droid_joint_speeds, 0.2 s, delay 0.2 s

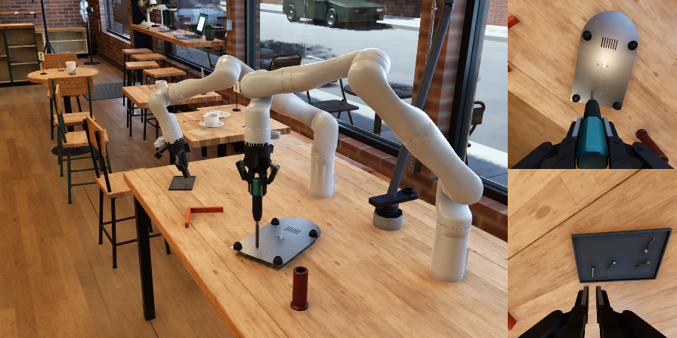R joints -20 60 31 61 -24 82 18, 519 -630 830, -24 14 -96, -50 -86 0, 10. L joints 19 43 -38 66 25 79 87, 506 -9 991, 0 0 -100, -63 78 1, 27. Camera 1146 1254 1576, -42 -84 -35, -90 44 0

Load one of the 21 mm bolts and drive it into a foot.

[-0.02, 0.08, -0.02, 0.03, -0.03, -0.11, -0.02, 0.89, 0.00, 0.01, 0.00, 0.02, 0.01, -0.03, -0.01, 0.80]
